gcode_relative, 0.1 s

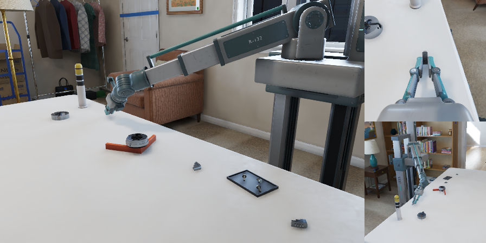R 438 -684 33, -10 -77 -63, -99 11 3, 11. Base. Camera 1106 475 405, -66 -68 -31, -72 70 0

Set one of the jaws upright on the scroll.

G91 G1 X0.3 Y-0.7 Z1.9 A1.1 B3.4 C1.2 S1.7
